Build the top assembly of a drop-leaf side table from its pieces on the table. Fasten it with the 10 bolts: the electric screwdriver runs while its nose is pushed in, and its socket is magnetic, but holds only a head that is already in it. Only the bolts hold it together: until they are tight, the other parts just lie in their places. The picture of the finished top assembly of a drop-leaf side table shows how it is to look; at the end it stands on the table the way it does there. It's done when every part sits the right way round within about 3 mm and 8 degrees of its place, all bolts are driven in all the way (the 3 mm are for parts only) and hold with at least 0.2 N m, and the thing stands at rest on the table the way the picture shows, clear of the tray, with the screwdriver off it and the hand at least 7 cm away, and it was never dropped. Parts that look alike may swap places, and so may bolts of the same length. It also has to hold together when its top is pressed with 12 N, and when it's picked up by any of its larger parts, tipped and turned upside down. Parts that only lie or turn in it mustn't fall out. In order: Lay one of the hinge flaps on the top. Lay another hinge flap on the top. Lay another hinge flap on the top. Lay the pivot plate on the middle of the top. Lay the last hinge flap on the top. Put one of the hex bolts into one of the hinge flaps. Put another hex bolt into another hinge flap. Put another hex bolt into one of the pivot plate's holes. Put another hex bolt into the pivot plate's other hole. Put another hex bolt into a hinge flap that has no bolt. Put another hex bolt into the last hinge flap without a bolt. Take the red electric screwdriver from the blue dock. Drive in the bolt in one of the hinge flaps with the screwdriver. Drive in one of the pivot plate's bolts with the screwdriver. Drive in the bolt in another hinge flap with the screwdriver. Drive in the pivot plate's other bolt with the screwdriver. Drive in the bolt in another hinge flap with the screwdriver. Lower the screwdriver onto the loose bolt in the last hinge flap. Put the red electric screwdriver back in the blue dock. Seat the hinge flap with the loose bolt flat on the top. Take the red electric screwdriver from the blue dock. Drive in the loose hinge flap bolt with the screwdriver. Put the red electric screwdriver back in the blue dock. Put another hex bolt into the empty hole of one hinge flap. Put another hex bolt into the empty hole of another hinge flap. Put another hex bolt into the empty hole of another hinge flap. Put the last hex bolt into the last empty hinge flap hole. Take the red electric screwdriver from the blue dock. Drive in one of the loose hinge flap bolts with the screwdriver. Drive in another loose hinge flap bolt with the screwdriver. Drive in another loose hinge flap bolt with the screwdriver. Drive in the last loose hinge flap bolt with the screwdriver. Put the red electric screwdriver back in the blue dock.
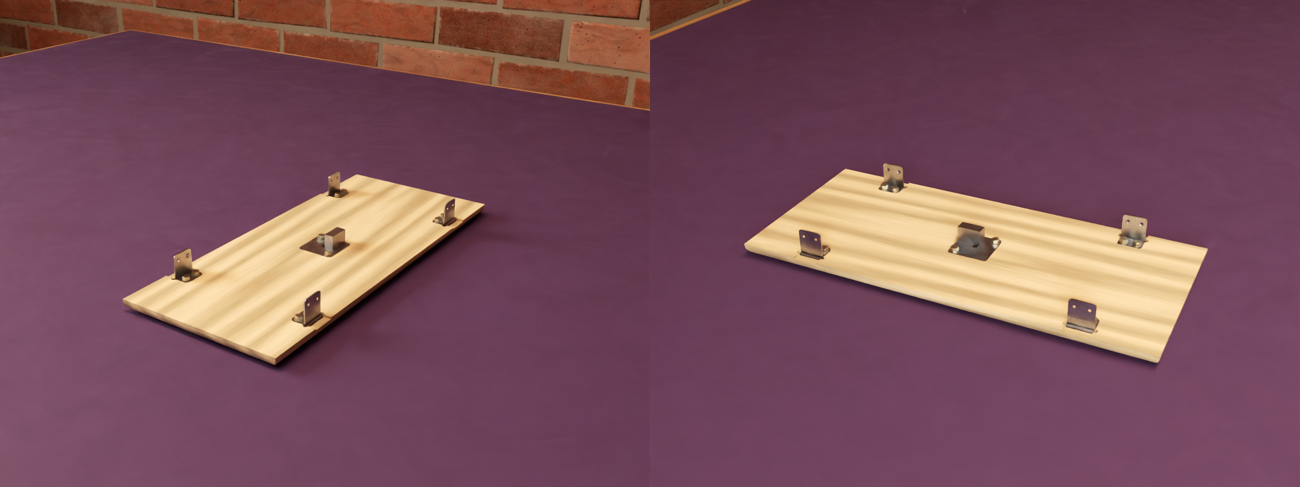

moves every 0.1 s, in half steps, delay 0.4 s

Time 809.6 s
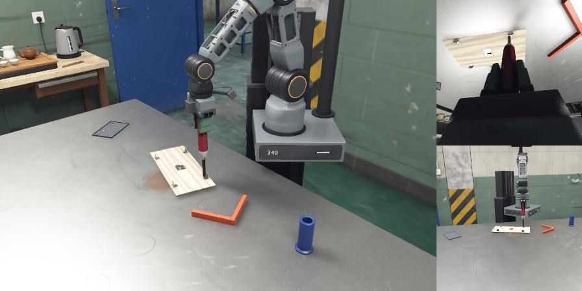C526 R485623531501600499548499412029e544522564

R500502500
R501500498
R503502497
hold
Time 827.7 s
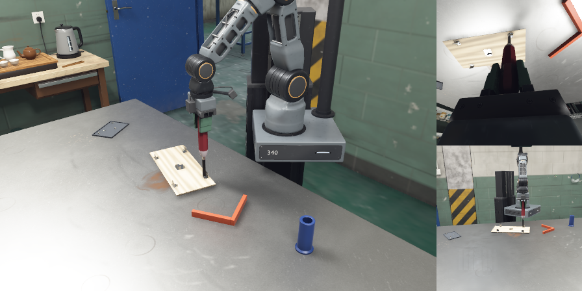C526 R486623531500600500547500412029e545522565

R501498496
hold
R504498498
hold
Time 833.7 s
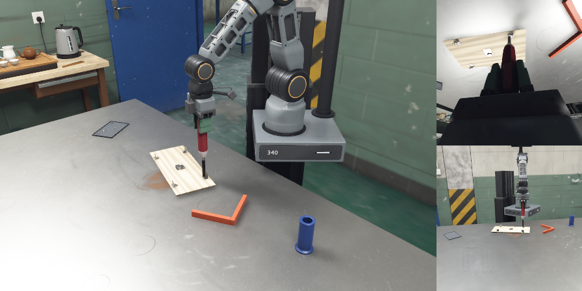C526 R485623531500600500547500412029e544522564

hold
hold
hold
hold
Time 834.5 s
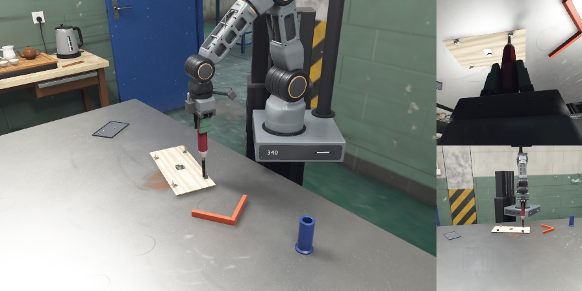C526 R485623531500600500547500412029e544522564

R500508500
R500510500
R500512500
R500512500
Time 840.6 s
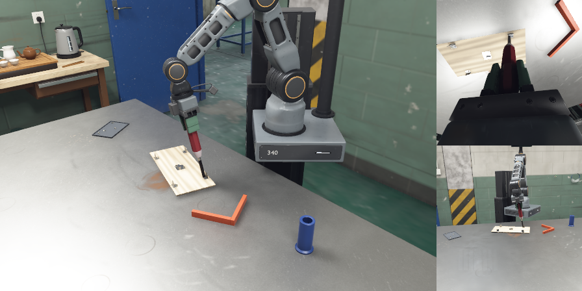C526 R475626535525596491545481413029e525528561

R486508507496500492500
R493506502498500496500
R497500500
R500496500
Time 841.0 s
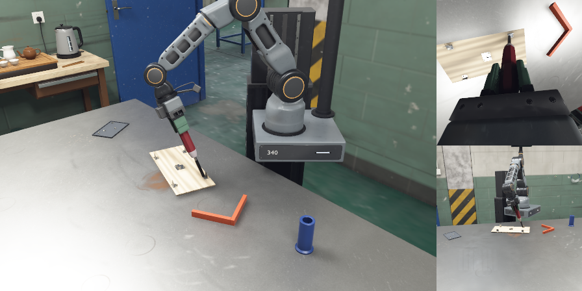C526 R468628537540591487541470414029e514535561

R500494500
R500492500
hold
R500496500500500497500
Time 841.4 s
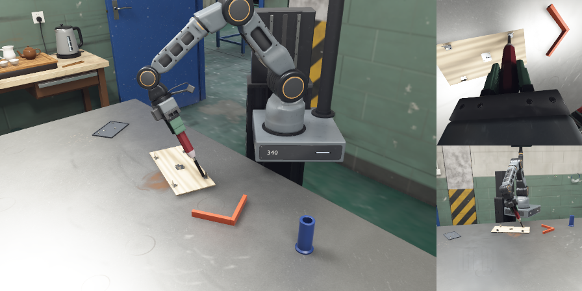C526 R466629538543589486540467414029e513536561

hold
hold
hold
hold
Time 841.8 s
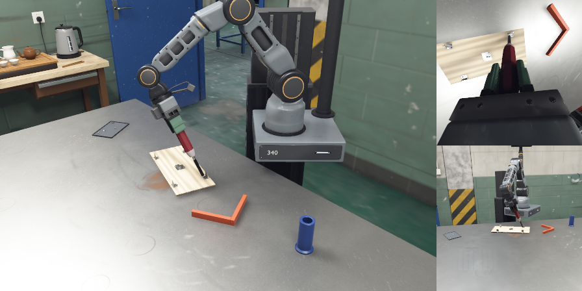C526 R466628538543589486540467414029e513535561

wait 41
R500494500
R501486498
R500474500502502501500
R502466501504504508500
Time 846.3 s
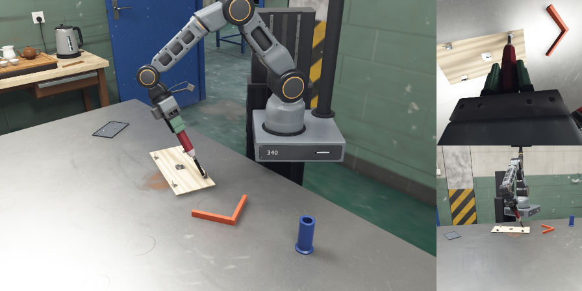C526 R466628538543589486539467414029e513535561

R505466509509510526500
R508468515518518544500
R507472516520518548500
R504478514518514541500
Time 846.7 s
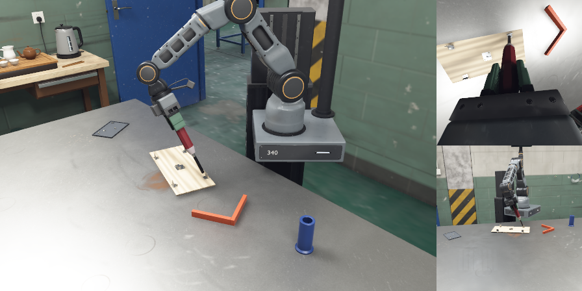C526 R466623538541590486539469413029e516533562

R502484510514508527500
R503488505507504516500
R502494501504502508500
hold
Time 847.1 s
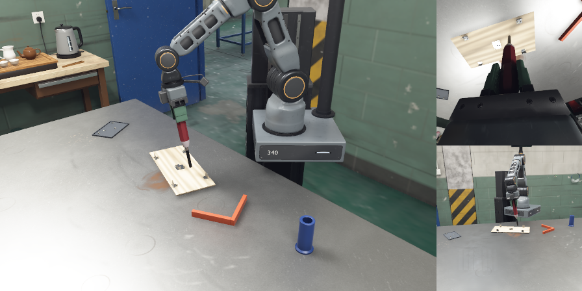C526 R467618541508600496534494406029e533525564

hold
hold
hold
hold
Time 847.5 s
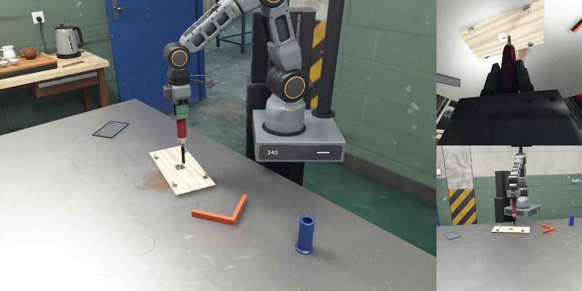C526 R468616542500600500533500406029e537524565

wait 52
R499500504
R499502510
R497506519
R495510525
R496516520
R499518510
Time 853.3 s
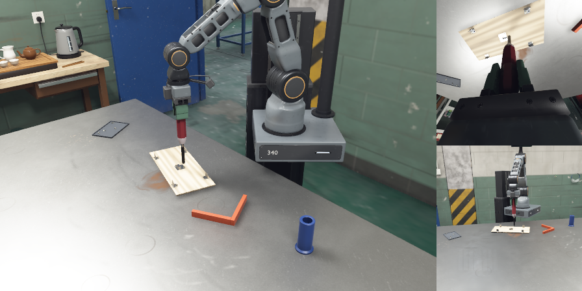C526 R468617543500600500533500406029e537524565

R502514501
R501508498
hold
R502500501
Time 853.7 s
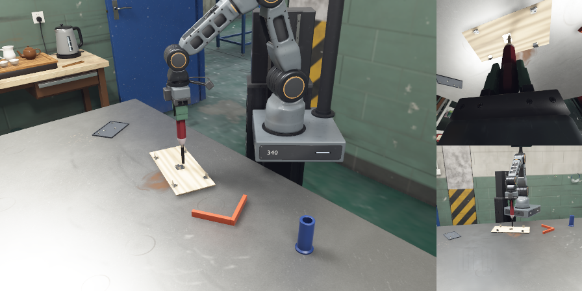C526 R467620547500600500533500405029e536524566

hold
R500498500
hold
hold
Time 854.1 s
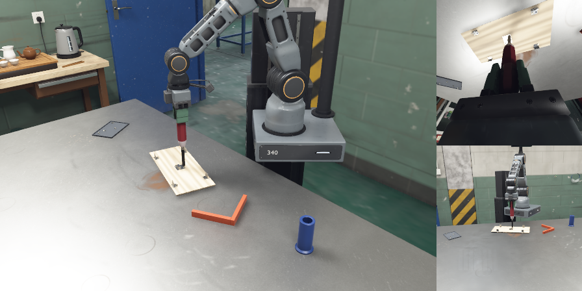C526 R467622547500600500533500406029e535524566

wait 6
R500500500
hold
R501502498
R500502500
R500502500
R500502500
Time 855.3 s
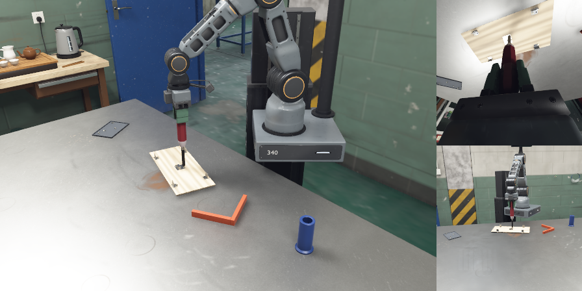C526 R467622547500600500533500406029e534524566

R500504500
R500498500
hold
hold
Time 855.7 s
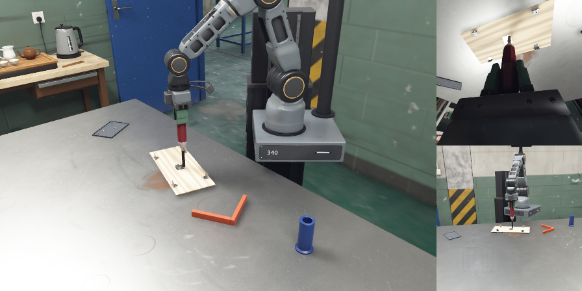C526 R467623547500600500533500406029e534525565

hold
hold
hold
hold
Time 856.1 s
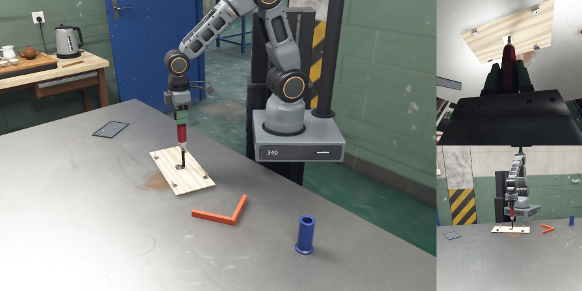C526 R467623547500600500533500406029e534525565

hold
hold
hold
hold
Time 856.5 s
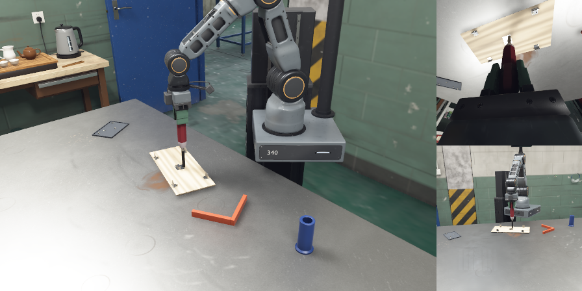C526 R467623547500600500533500406029e534525565

hold
hold
hold
R501500498
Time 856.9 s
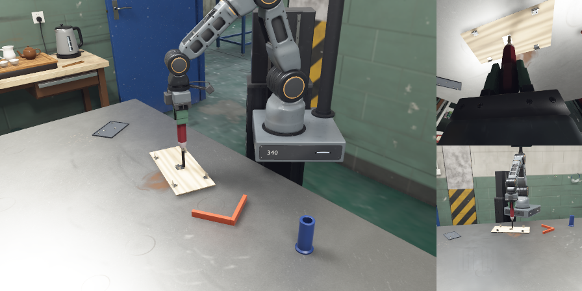C526 R467623547500600500533500406029e534525565

R503502497
R504504495
R503506497
R503504500
R502504501
R502504501500500497500
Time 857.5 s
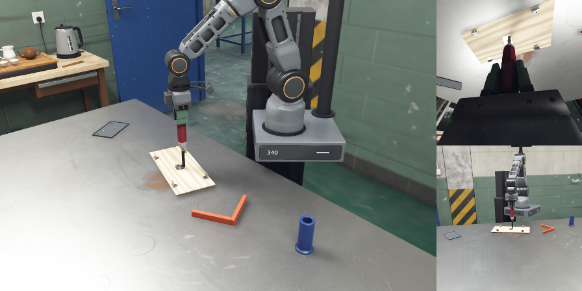C526 R467623546500600501533501406029e534525565

R500506500
R500506500
R500504497
hold
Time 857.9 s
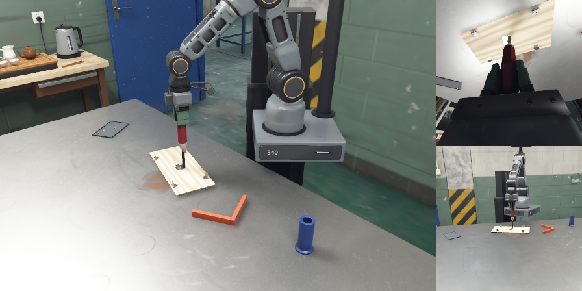C526 R467624546499600500533501406029e534525565

hold
R504504501
hold
R503502503
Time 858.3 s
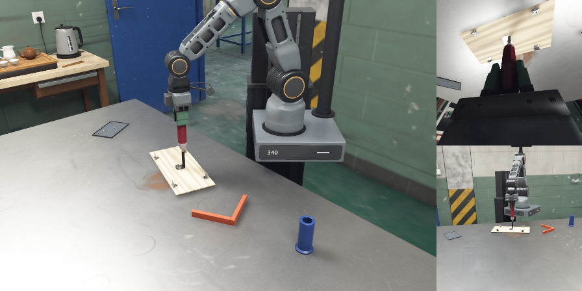C526 R467624546500600501533501406029e533525565

hold
R502502501
R500500500
R501498498
